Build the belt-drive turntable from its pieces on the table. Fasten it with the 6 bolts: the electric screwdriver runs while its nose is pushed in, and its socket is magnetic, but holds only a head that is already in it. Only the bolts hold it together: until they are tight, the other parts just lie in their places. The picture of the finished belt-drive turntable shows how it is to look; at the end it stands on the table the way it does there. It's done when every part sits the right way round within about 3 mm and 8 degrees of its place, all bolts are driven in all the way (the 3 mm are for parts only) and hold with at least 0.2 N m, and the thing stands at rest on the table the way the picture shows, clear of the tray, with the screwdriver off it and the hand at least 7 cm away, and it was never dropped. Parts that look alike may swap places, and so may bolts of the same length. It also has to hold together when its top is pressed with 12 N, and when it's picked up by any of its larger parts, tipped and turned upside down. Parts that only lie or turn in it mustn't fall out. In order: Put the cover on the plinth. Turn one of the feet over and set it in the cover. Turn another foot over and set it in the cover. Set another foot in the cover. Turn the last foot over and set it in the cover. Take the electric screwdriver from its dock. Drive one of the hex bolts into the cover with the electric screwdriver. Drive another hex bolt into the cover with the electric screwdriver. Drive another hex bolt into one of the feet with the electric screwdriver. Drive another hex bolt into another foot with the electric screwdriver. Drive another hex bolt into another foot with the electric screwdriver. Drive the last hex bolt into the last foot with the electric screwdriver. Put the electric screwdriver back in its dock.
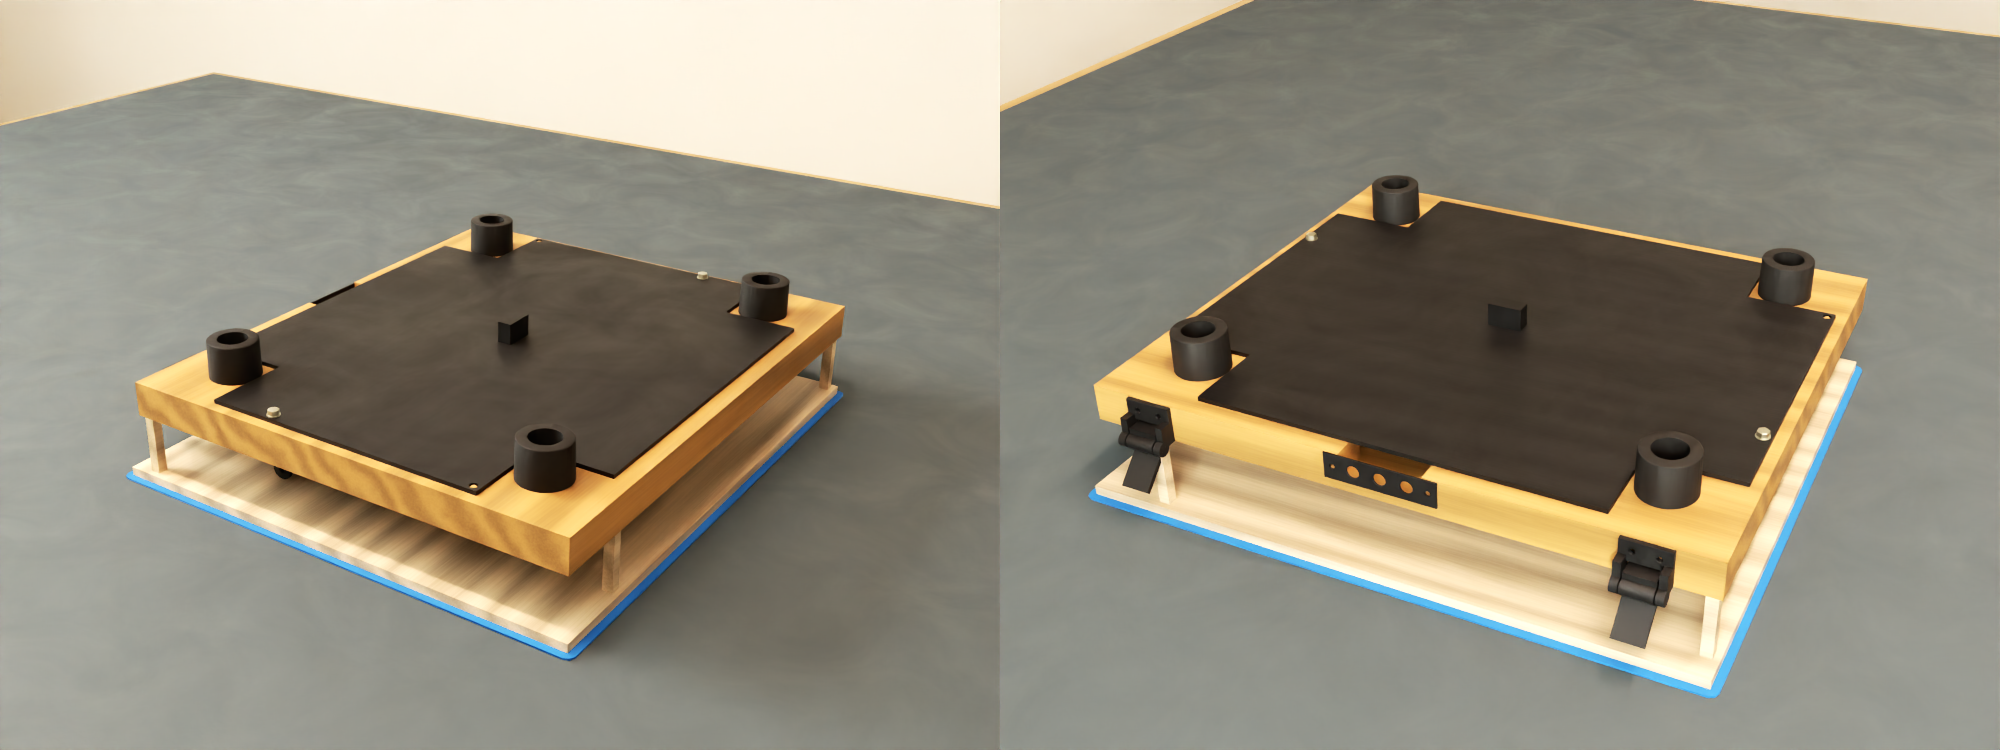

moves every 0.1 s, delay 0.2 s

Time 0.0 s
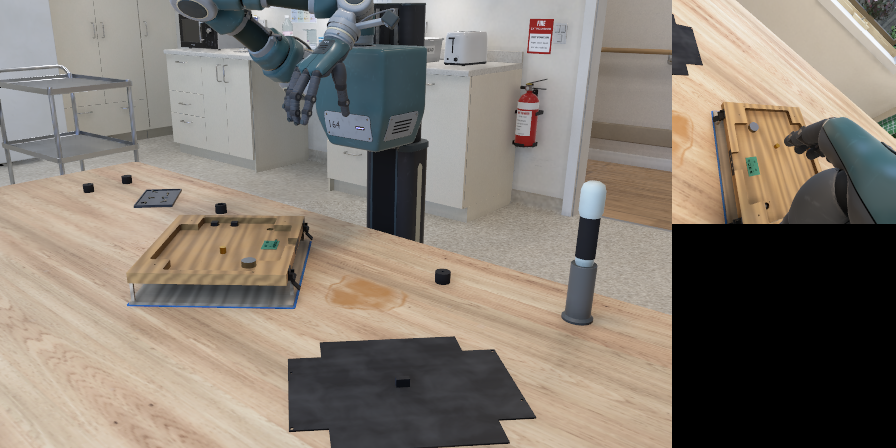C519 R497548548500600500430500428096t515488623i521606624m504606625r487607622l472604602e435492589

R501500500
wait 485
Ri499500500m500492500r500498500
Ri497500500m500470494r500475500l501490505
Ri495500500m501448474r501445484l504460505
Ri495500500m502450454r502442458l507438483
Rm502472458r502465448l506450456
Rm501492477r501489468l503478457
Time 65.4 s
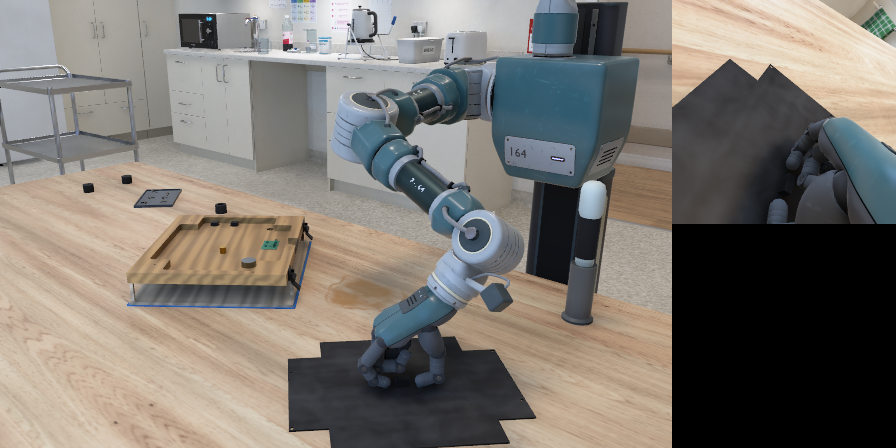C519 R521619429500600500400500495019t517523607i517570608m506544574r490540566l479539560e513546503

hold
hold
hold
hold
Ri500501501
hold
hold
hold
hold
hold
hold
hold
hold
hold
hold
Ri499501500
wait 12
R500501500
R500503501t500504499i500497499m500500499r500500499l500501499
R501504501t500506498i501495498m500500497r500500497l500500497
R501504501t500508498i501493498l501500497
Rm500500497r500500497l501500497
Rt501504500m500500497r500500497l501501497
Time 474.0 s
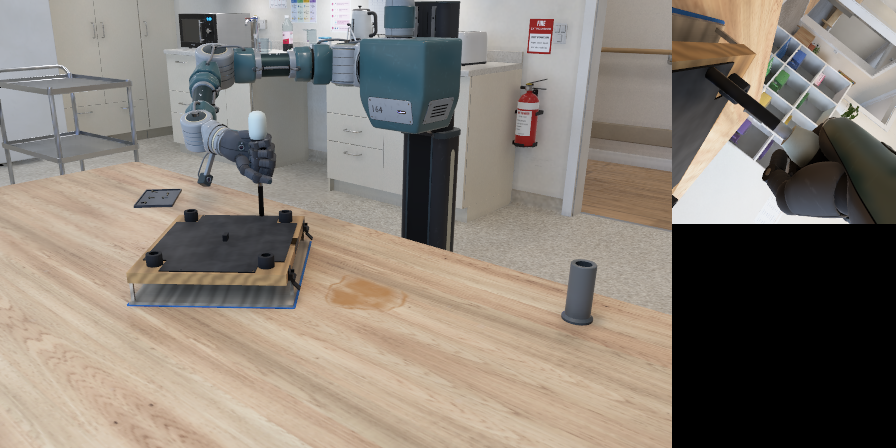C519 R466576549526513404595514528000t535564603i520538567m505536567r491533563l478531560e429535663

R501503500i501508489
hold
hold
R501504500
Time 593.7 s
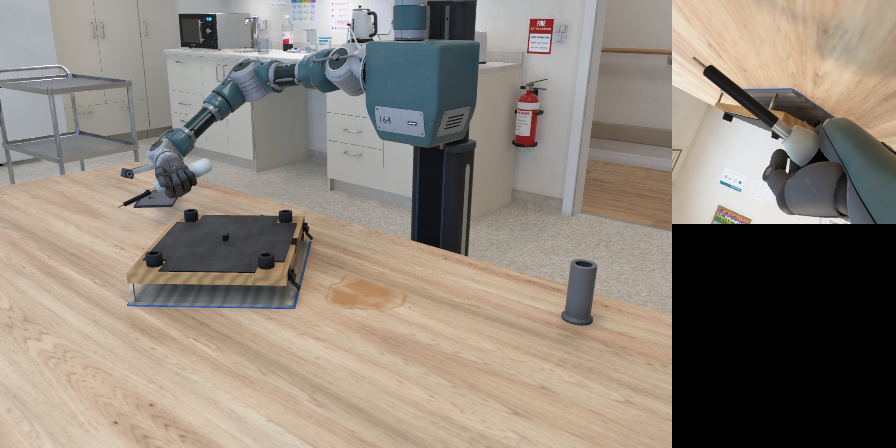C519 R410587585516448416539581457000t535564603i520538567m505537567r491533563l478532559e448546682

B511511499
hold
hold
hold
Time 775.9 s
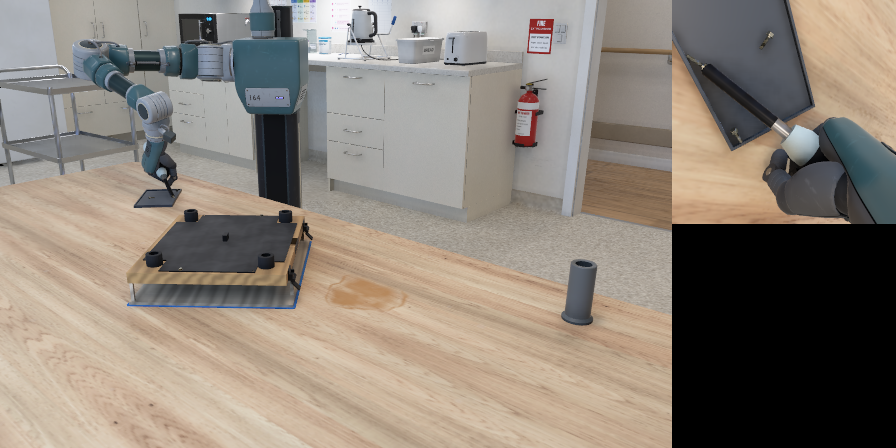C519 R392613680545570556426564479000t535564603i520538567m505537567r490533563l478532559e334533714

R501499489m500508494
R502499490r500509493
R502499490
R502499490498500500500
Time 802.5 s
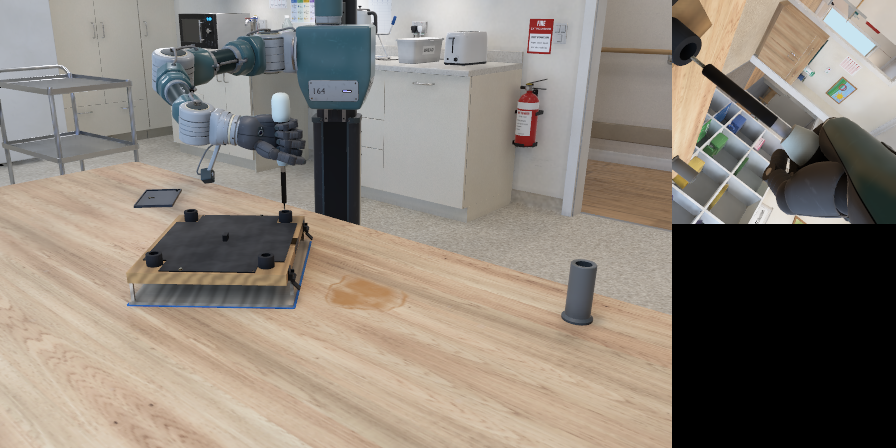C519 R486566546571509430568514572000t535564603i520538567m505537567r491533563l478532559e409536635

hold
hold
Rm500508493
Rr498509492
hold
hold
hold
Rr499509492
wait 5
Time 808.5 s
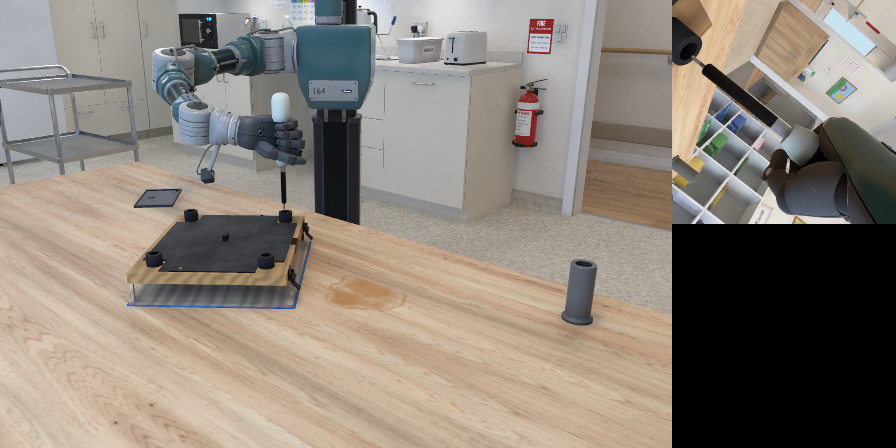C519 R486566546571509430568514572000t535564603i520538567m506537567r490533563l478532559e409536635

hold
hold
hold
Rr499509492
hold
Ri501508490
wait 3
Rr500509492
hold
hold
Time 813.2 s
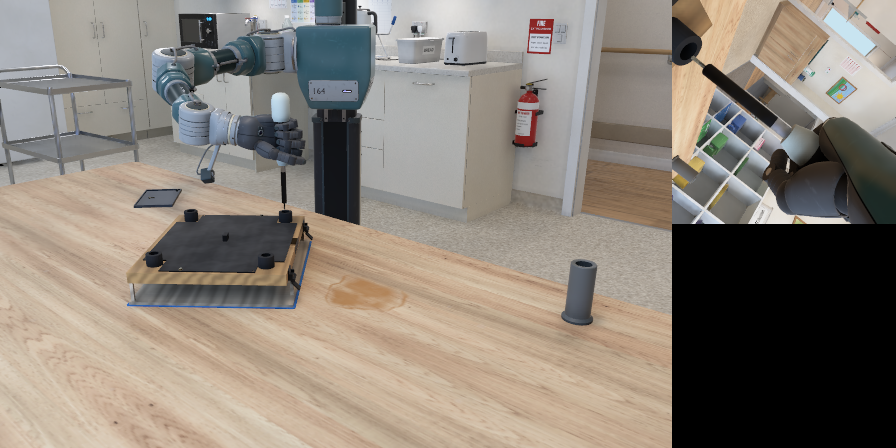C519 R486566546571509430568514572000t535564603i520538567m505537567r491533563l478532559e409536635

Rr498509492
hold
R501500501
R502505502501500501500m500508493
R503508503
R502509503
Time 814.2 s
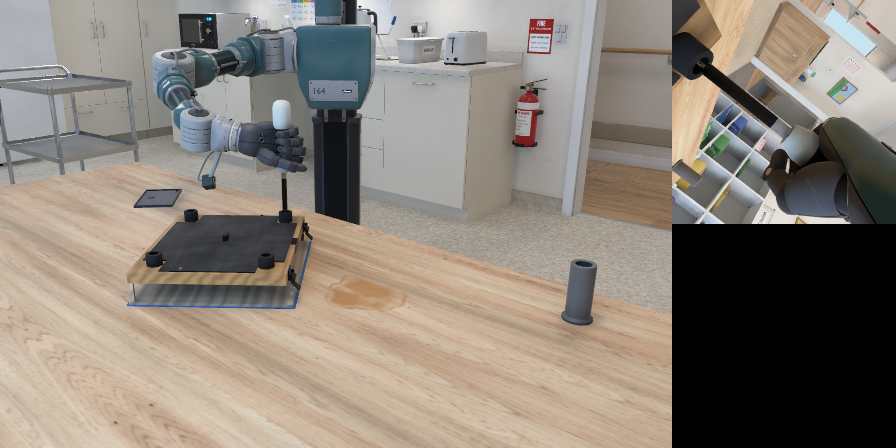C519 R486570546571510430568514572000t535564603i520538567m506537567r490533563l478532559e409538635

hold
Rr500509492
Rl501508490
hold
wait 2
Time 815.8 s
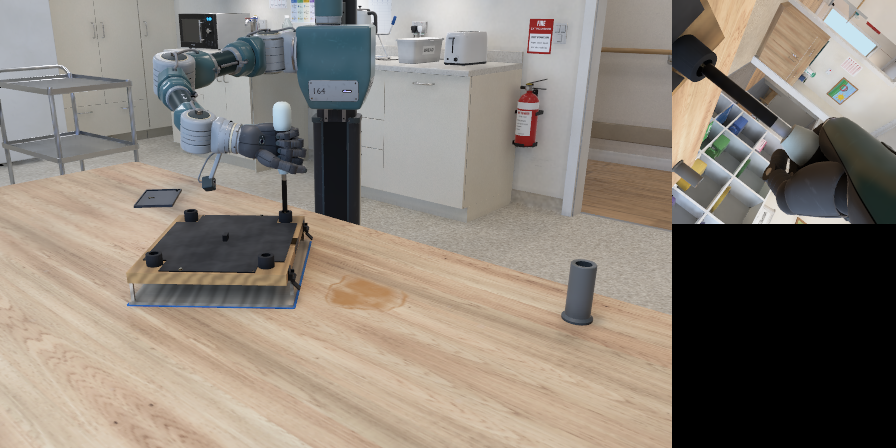C519 R486570546571510430568514572000t535564603i520538567m506537567r491533563l478532560e409538635

R502502501r499509492
R501502501
hold
hold
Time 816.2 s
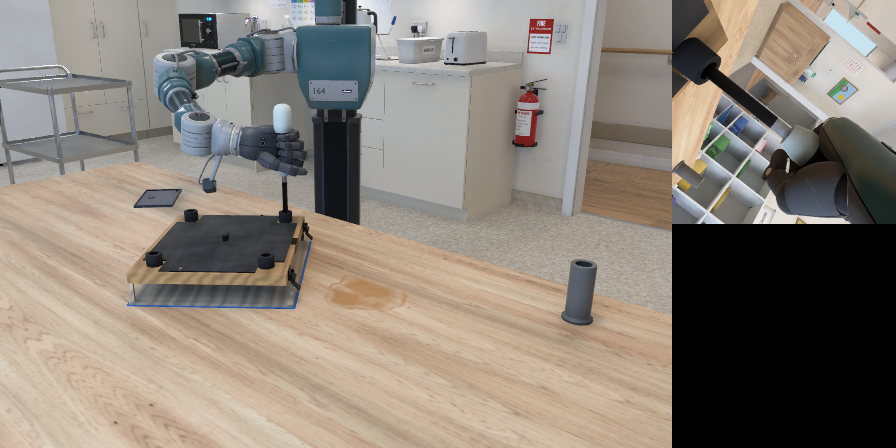C519 R487572546571510430568514572000t535564603i520538567m506537567r490533563l478532560e409539635

R501499502
hold
R501499501
hold
hold
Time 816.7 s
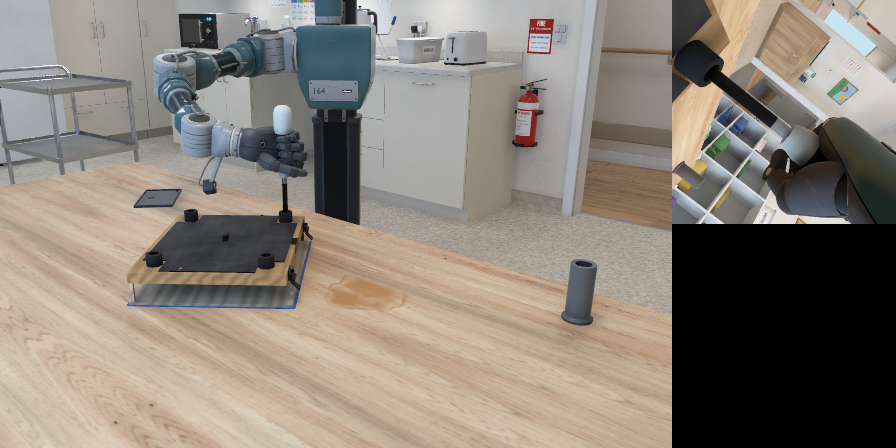C519 R486572546571510430568514572000t535564603i520538567m506537567r490533563l478532560e409539635

Rm499507493
hold
hold
hold
Rr500509492
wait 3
Rr499509492
Rm500508494
R501499501
R501500500
hold
R501501501
hold
Rm500508493
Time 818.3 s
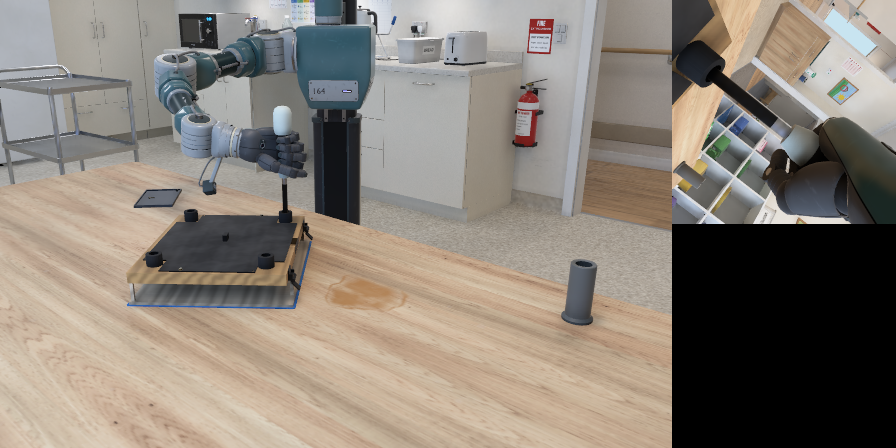C519 R486572546571510430568514572000t535564603i520538567m505537567r491533563l478532559e410539635

R501500502
R502500502
R503500502
hold
R502499500
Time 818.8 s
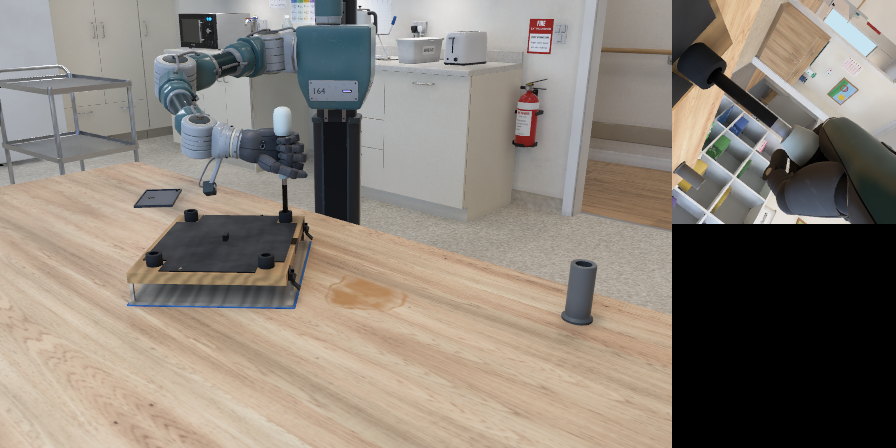C519 R487573546571510430568514572000t535564603i520538567m505537567r491533563l478532559e410539635

R501499499500501500500
Rr498509492
R499499501
R499499501
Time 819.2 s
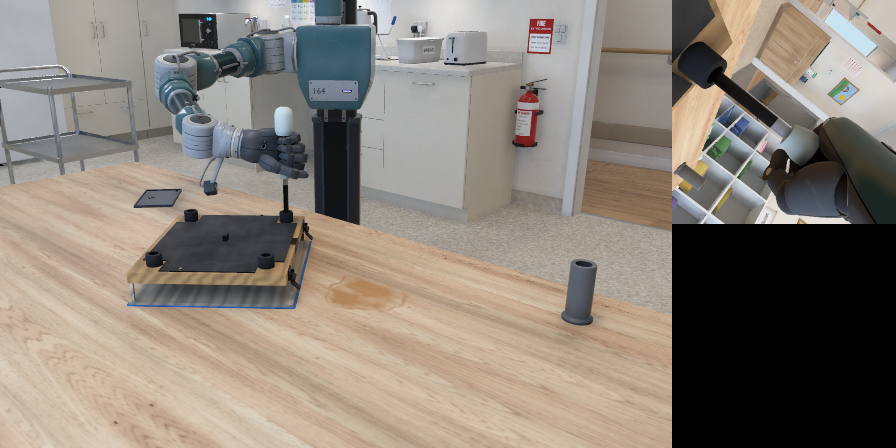C519 R487573545571510430569514571000t535564603i520538567m505537567r491533563l478532559e410539635

R499499501r499509492
R500499502l500508488
R500499503
R500499503
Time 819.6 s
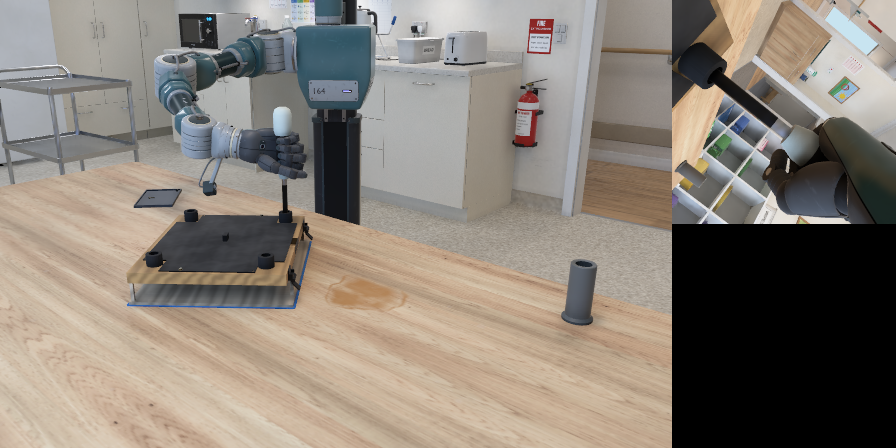C519 R486573546570510430569514571000t535564603i520538567m505537567r490533563l478532559e409539635

R501499503
R502499502l500508489
R503499502
R503499501
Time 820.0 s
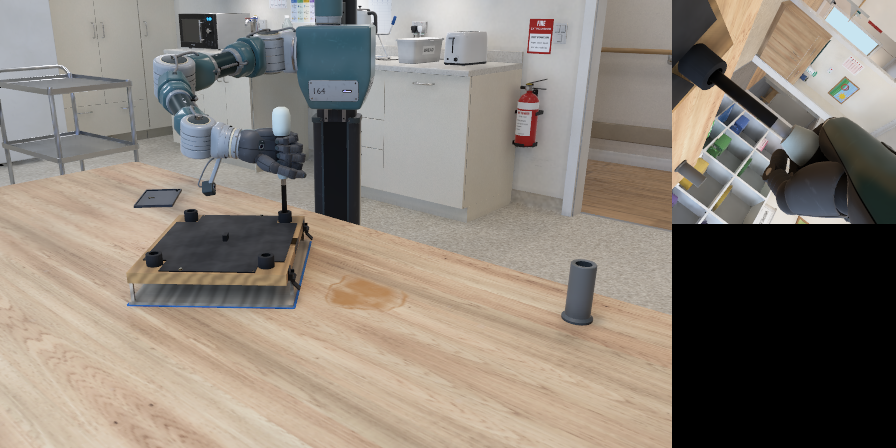C519 R486573546570510430569514571000t535564603i520538567m505537567r490533563l478532559e409539636

R503499501
R502499501
R501500500
R501501500r500509492
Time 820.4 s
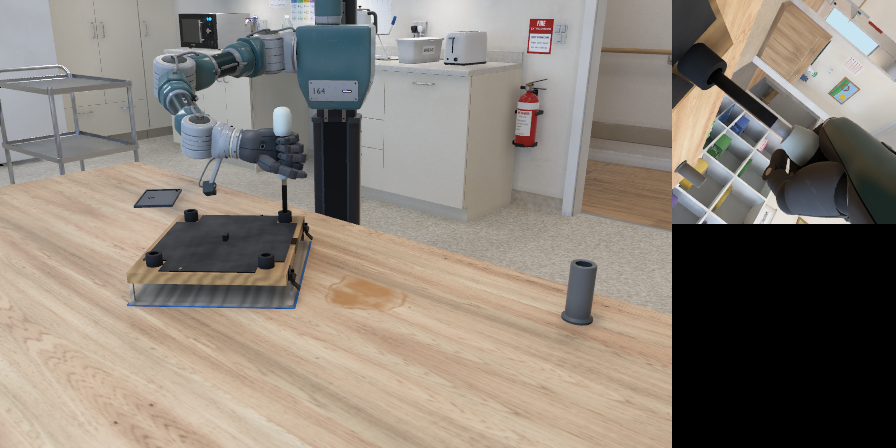C519 R486573546570510430569515571000t535564603i520538567m505537567r490533563l478532559e409539635

Rm500508494
R501502501
R501503501
hold
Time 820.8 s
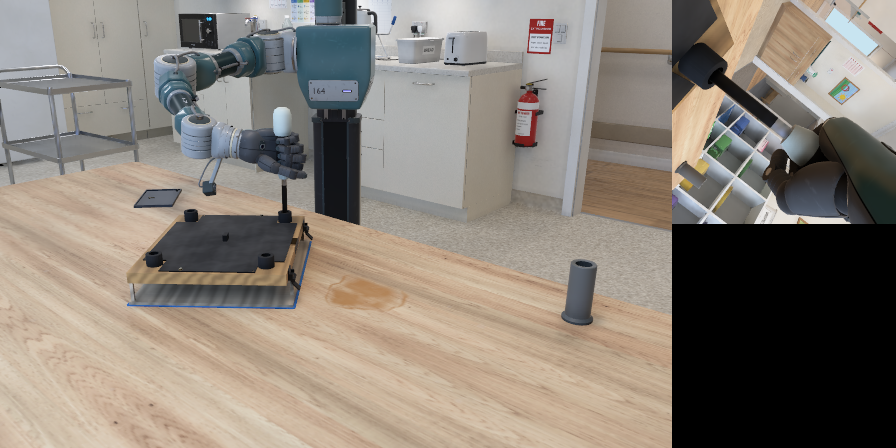C519 R486573546571510430569514571000t535564603i520538567m506537567r491533562l478532559e410539635

hold
R501503501l501508489
hold
Rr499509493
hold
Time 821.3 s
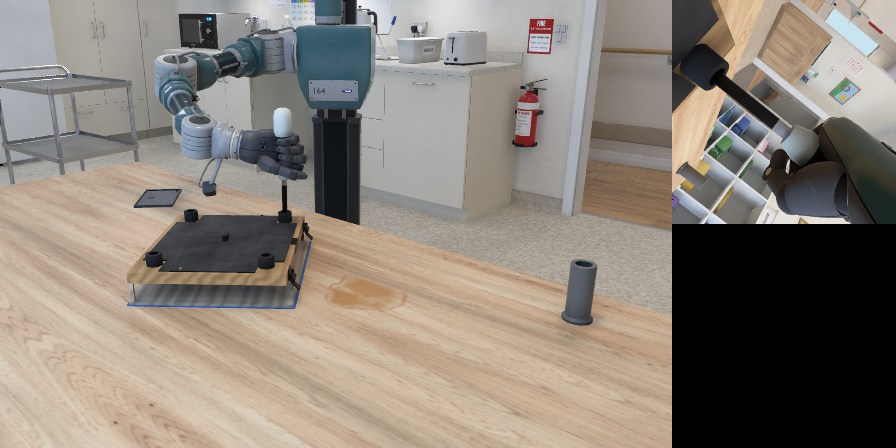C519 R486573546571511430569514571000t535564603i520538567m506537567r491533563l478532559e410540635

hold
R501503501
hold
hold
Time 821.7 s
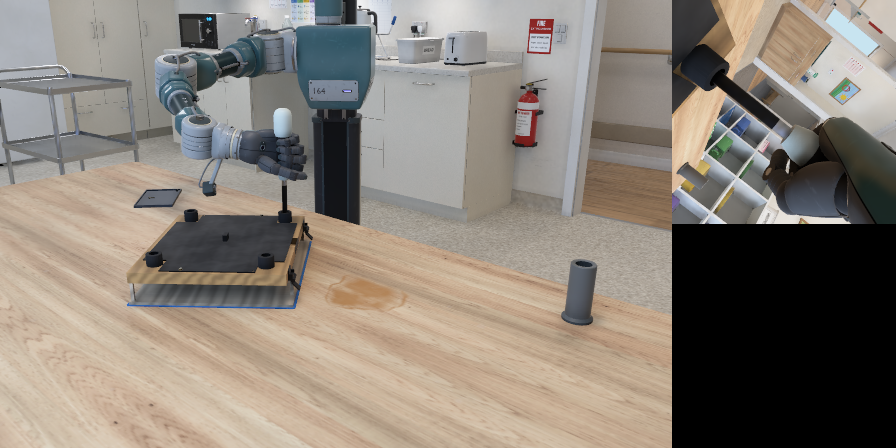C519 R486573546571511430569514571000t535564603i520538567m506537567r491533563l478532559e410540635

R501503502
hold
R501503502i501508491
hold
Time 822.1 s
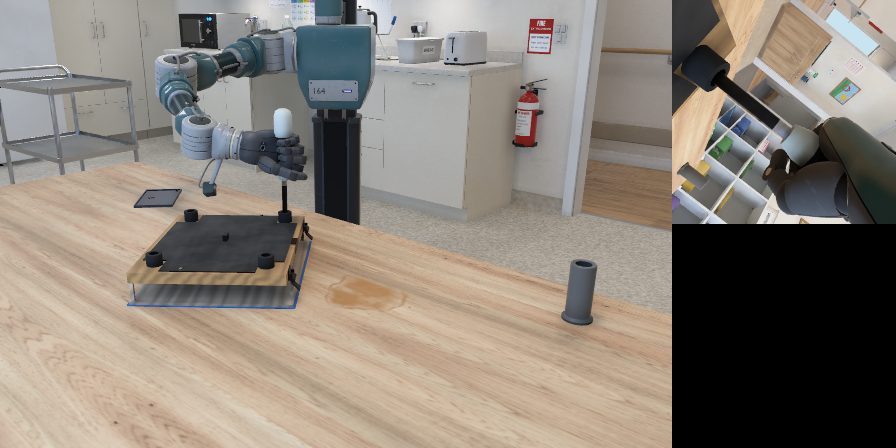C519 R486574546571511430569514571000t535564603i520538567m506537567r491533563l478532559e410540635

hold
R501504502
Rr498509492
hold
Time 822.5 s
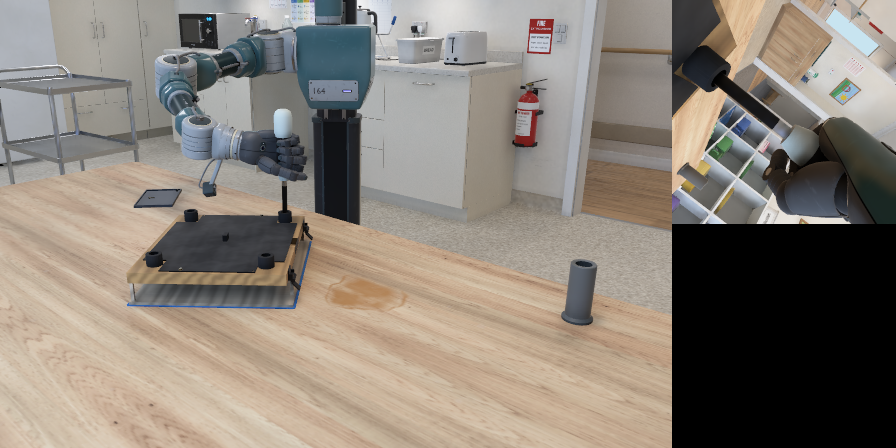C519 R486574546571511430569515571000t535564603i520538567m506537567r491533563l478532559e410540635

Ri500508491l500508490
R502504502
hold
R501503501r499509492
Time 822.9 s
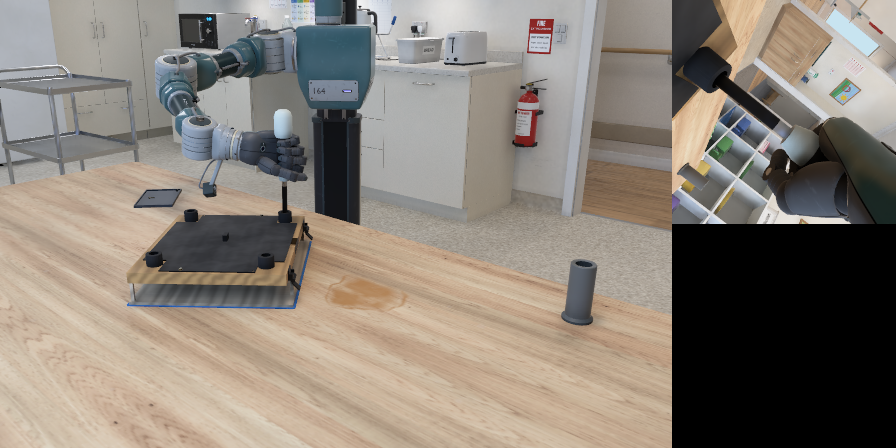C519 R487574546571511430569515571000t535564603i520538567m505537567r490533563l478532560e410540635

R501503501
Rr500509492
hold
R501504501
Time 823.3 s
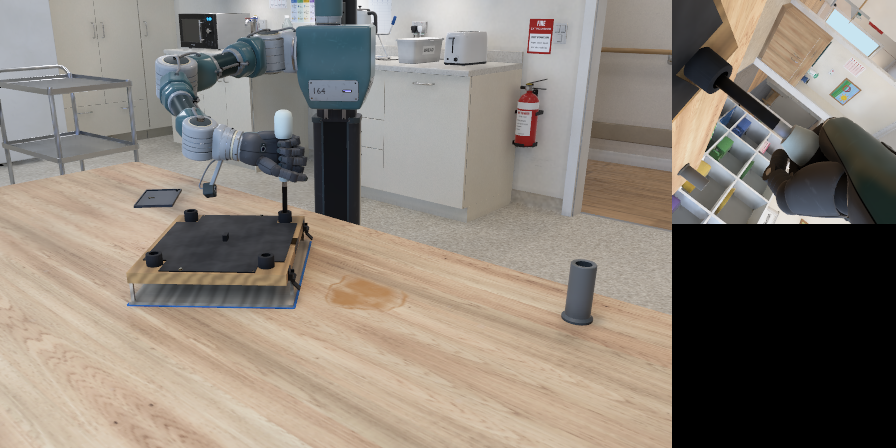C519 R487574546571511430569514571000t535564603i520538567m505537567r490533563l478532560e410540635

hold
R501503501i501508491
hold
R501503501
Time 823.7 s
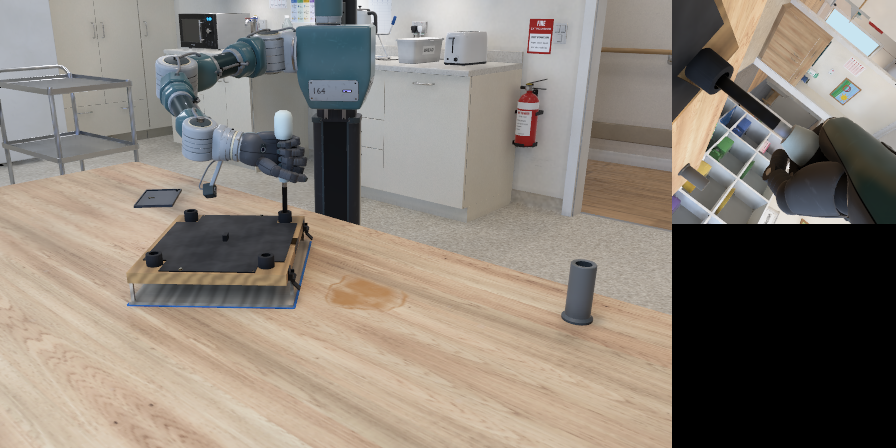C519 R486575545570511430569514571000t535564603i520538567m505537567r491533563l478532560e411540635

Rl500508489
hold
hold
hold
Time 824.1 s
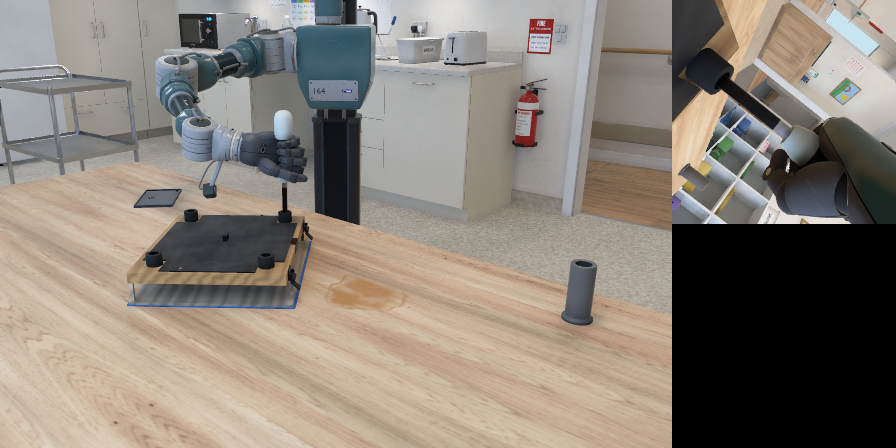C519 R486575545570511430569514571000t535564603i520538567m505537567r491533563l478532559e411540635

hold
Rl501508489
hold
Ri501508490
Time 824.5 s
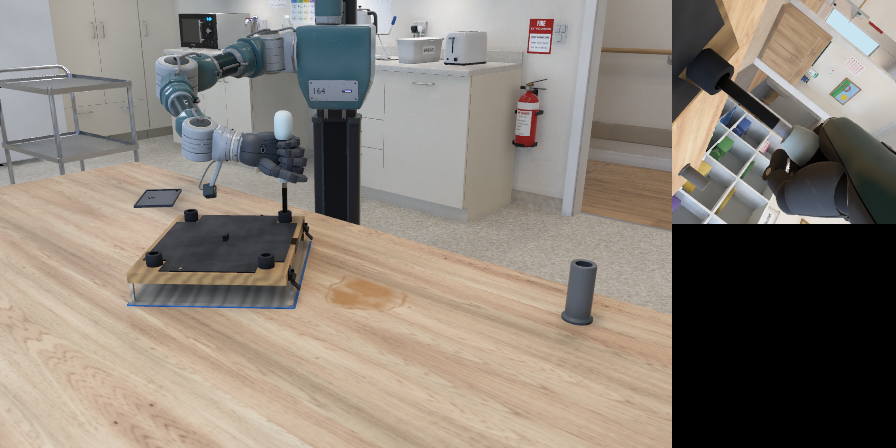C519 R486575545570511430569514571000t535564603i520538567m505537567r491533563l478532560e411540635

hold
Rr499509492
hold
hold
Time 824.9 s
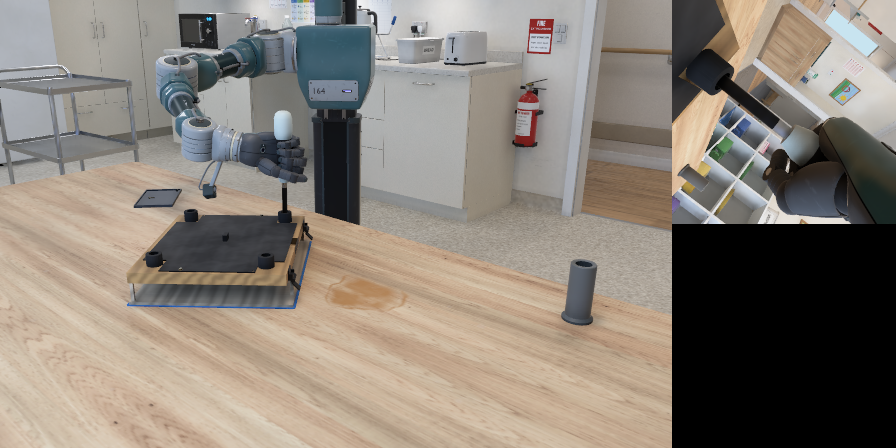C519 R486575545571511430568514571000t535564603i520538567m505537567r491533563l478532560e411540634

hold
hold
hold
R501501501
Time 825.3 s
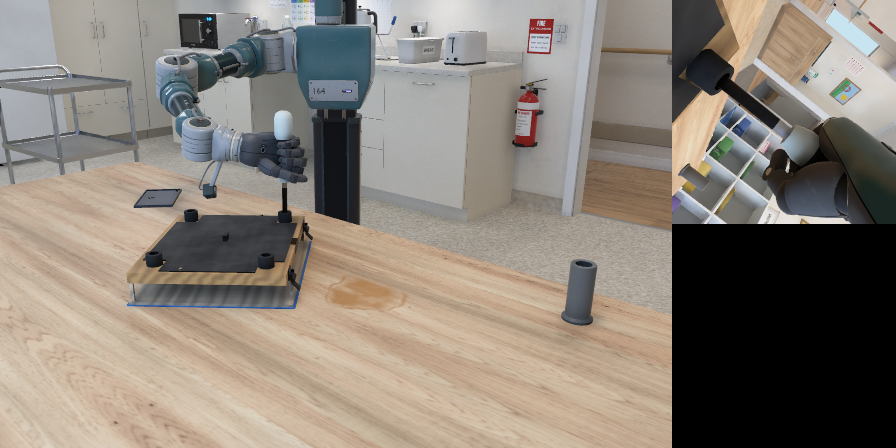C519 R486575545571511430569514571000t535564603i520538567m505537567r491533563l478532560e411540634

R501499502
R501496503l500508488
R501493503
R501488502
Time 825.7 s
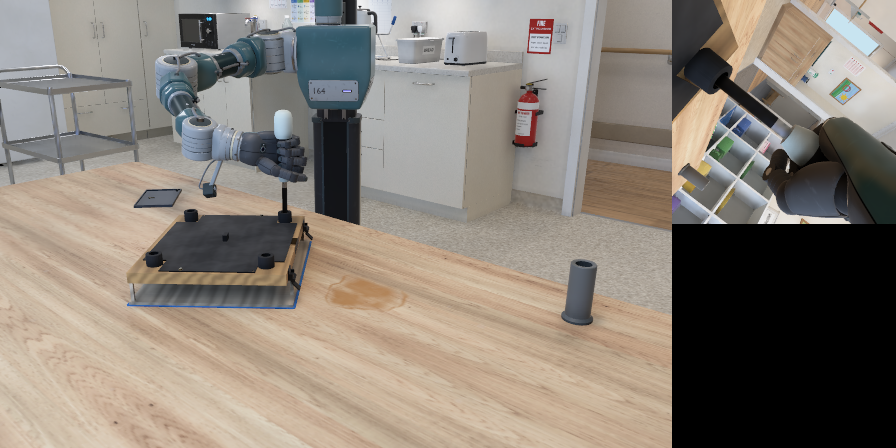C519 R486574546571511430569515571000t535564603i520538567m506537567r491533563l478532559e410540635

R501482502
R501482502
R501484501l500508489
R501488500
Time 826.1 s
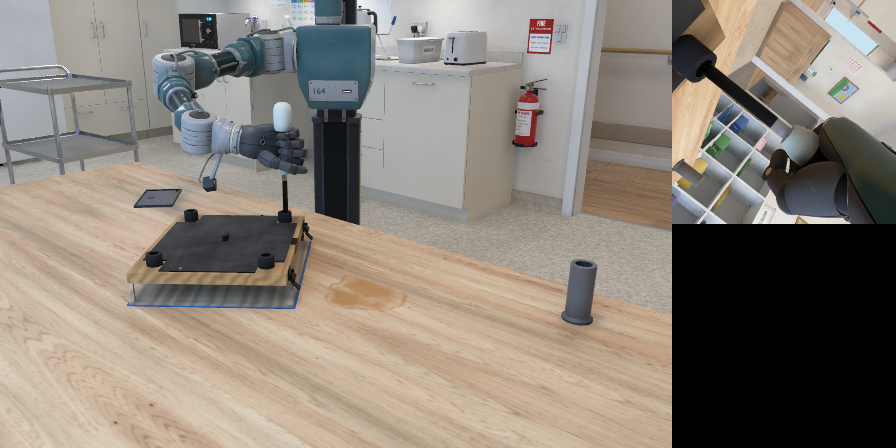C519 R487569546571510430569514571000t535564603i520538567m506537567r491533563l478532559e409538636

R501494500m500508493
R501497501
hold
hold
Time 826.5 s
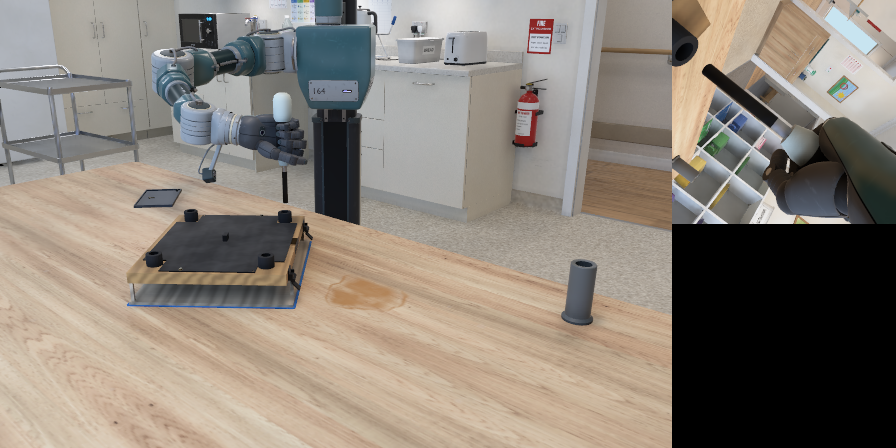C519 R486566546570510430569514571000t535564603i520538567m506537567r491533563l478532559e408536636

hold
hold
hold
hold
hold
R501499501
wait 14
Rm499508494
hold
Rl501508489
hold
hold
hold
hold
hold
Rm500508493l500508489
Ri500508490
hold
hold
hold
hold
hold
Ri501508490r498509492
hold
hold
Rr499509492
hold
Rm500508494
hold
hold
hold
hold
hold
Rr500509492
hold
hold
hold
hold
hold
hold
hold
Rr499509492
Rm501508493
hold
hold
Rm500508493
hold
hold
Rm499508493
hold
hold
Rr498509493
hold
Rm500508494
hold
Rr499509492
hold
hold
hold
hold
hold
Rr500509492
hold
hold
hold
hold
hold
hold
hold
Rr499509492
Rl500508490
hold
hold
hold
hold
hold
hold
hold
hold
Rr498509492
Rm500508493
Rl501508489
hold
hold
hold
Rr499509493l500508489
hold
hold
hold
Rr500509492
hold
hold
hold
hold
Rr499509492
hold
hold
Rm499508493
hold
hold
hold
hold
hold
hold
Rm500508493
hold
hold
hold
hold
Rr498509492
hold
hold
Rr499509492
hold
hold
hold
Rm500508494
hold
hold
hold
Rr500509492
hold
hold
hold
Rr499509492l500508488
hold
hold
Rm500508493
hold
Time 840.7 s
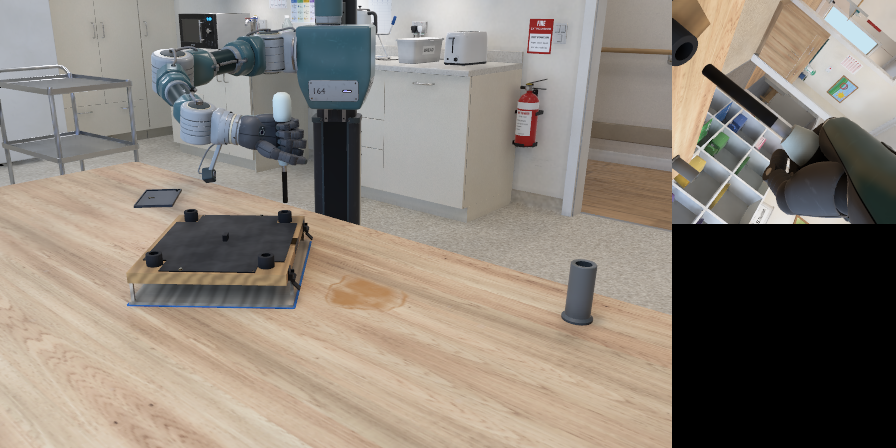C519 R486566546570510430569514571000t535564603i520538567m506537567r490533563l478532559e408536636

hold
Rl500508489
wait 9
Rr498509492
hold
hold
hold
R501496501
R500488501r499509492
R500482501l501508489e500489499
R501483502m500508494
R501488502
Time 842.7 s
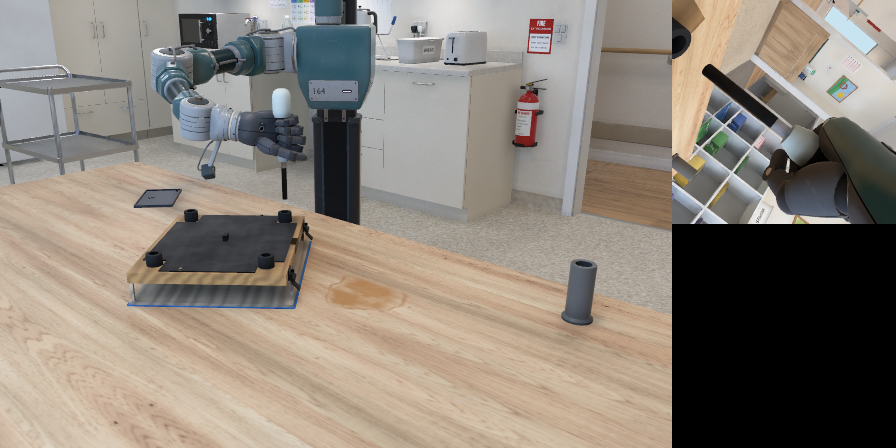C519 R486561546570510430569514571000t535564603i520538567m506537567r490533563l478532559e408534636

hold
R501497501
Rr500509492
hold
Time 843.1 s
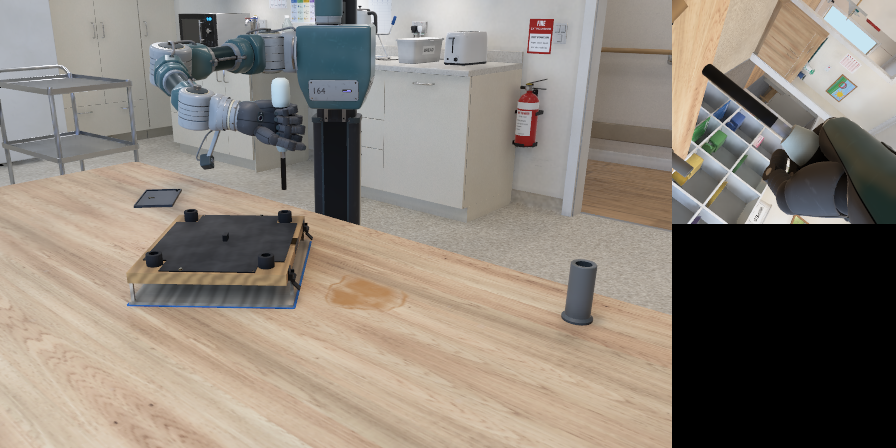C519 R486559546570510430569514571000t535564603i520538567m506537567r491533563l478532559e407532636

hold
Rl500508489
hold
B500502498
Rr499509493 B503509490
B506519478
B511530465
B514540454
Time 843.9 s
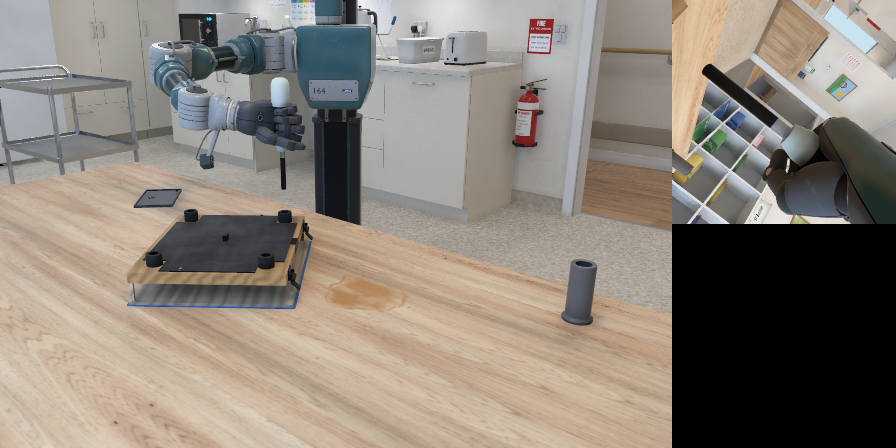C519 R485559545569509428570514570000t535564603i520538567m506537567r491533563l478532559e409532637

B518549444
B520555437
B522560432
B523562428
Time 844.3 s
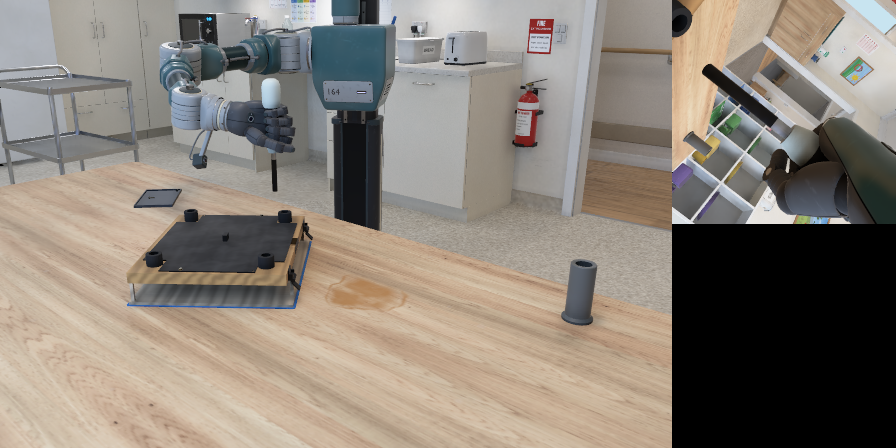C519 R478559540558510419580514559000t535564603i520538567m506537567r491533563l478532559e416532642

B524563427
Rm499508493r498509492 B524561428
B523559431
B521554436
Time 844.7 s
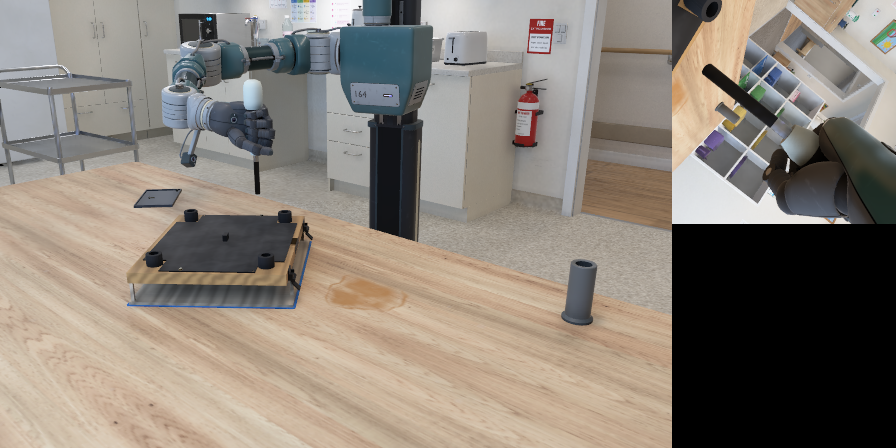C519 R465559533537510408591514538000t535564603i520538567m505537567r491533563l478532559e428532647

B518548444
Rl500508490 B515540453
B511531464
Rr499509492 B507521476
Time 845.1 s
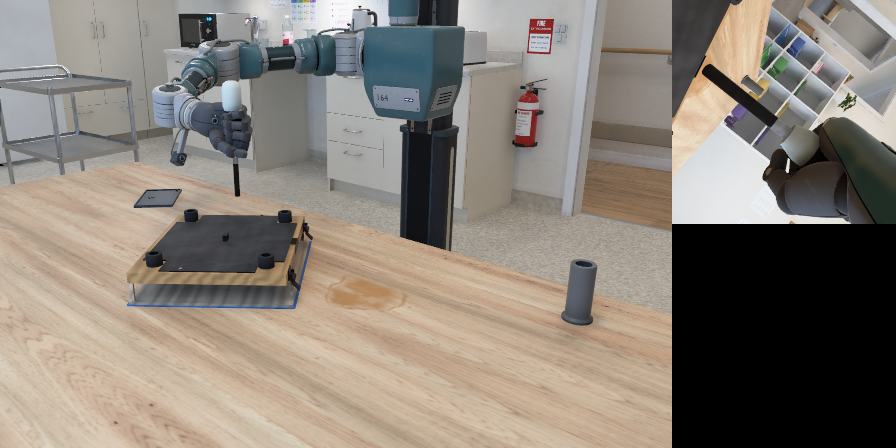C519 R454559531521510403597514522000t535564603i520538567m505537567r490533563l478532559e437532650

Rm500508494 B503510489
hold
hold
hold
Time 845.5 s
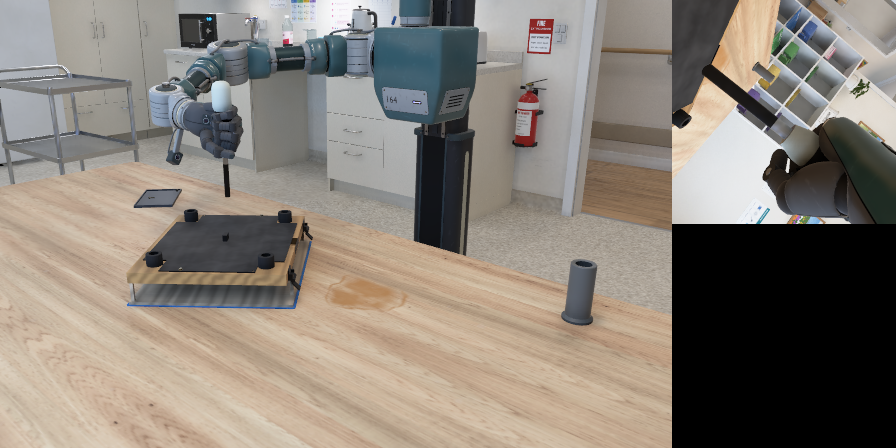C519 R451559530516510402597514518000t535564603i520538567m505537567r490533563l478532559e439532650

Rr500509492
hold
hold
hold
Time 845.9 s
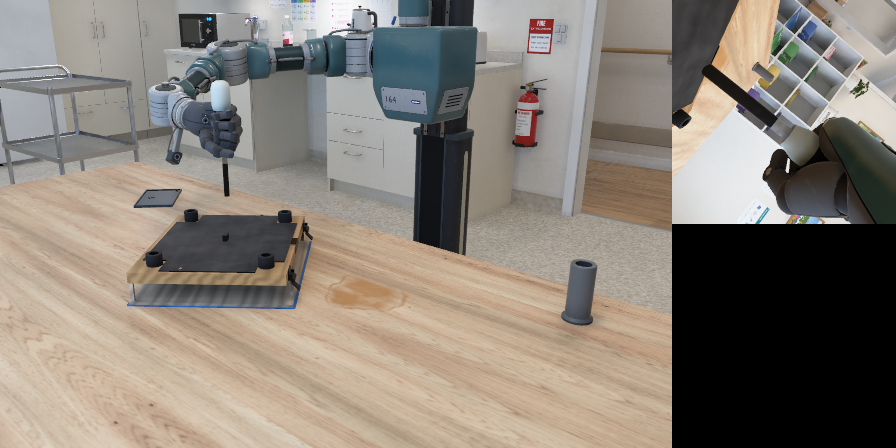C519 R451559530516510402597514518000t535564603i520538567m505537567r491533563l478532559e439532650

hold
hold
Rm500508493l501508489
Rr499509493
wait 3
